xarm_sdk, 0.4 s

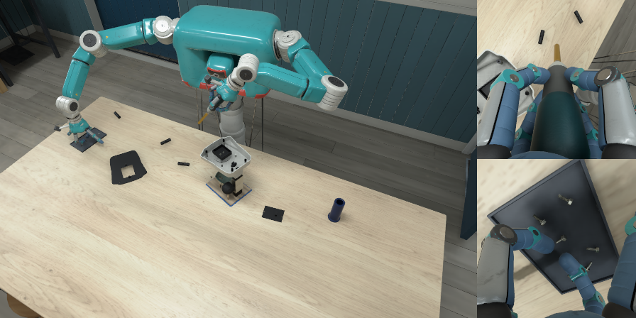R 396 -617 18, -1 0 -100, -100 3 1, 12, tips 0 -12 111, 95 0 110, 0 13 111, -96 0 108. L 367 67 356, 0 -58 -82, -34 -77 55, 22, tips 0 20 122, 17 0 123, 0 -16 123, -18 0 123. Base. Camera 1230 432 1079, -64 -21 -74, -30 96 -1
right.set_servo_cartesian([396.1, -617.3, 17.6, 179.7, 0.0, -91.8])
right.set_gripper_position(80)
right.move_thumb(0.0, -12.4, 111.2)
right.move_index(94.9, 0.0, 109.8)
right.move_middle(0.0, 12.8, 111.0)
right.move_ring(-96.5, 0.0, 108.3)
left.set_servo_cartesian([367.4, 66.6, 356.0, 146.2, -11.1, -16.5])
left.set_gripper_position(151)
left.move_thumb(0.0, 20.0, 122.4)
left.move_index(17.4, 0.0, 122.6)
left.move_middle(0.0, -15.9, 122.7)
left.move_ring(-18.1, 0.0, 122.7)
base.move(0.0, 0.0, 0.0)

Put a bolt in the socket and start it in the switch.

right.set_servo_cartesian([394.6, -619.2, 1.6, 179.8, 0.0, -91.8])
right.set_gripper_position(81)
right.move_thumb(0.0, -12.0, 111.2)
right.move_index(96.3, 0.0, 108.6)
right.move_middle(0.0, 12.9, 110.9)
right.move_ring(-96.6, 0.0, 108.4)
left.set_servo_cartesian([367.1, 66.7, 356.8, 146.2, -11.2, -16.5])
left.set_gripper_position(52)
left.move_thumb(2.0, -3.0, 109.4)
left.move_index(-14.5, 0.0, 99.6)
left.move_middle(9.0, 16.2, 99.6)
left.move_ring(9.9, 1.0, 104.7)
